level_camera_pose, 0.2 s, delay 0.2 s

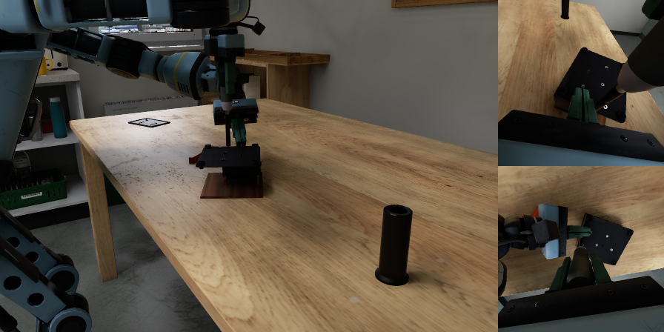R -58 133 1007, 0 100 0, 49 0 -87, 35. L -26 262 1003, 15 59 -80, -98 0 -18, 2. Base. Camera 356, -1 31 95, 100 2 0
R486533502500600500549500413035 L493565501515559420402500482002 B500500500

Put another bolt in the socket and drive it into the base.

R486534502499600500549500413000 L494566500514559420402499482000
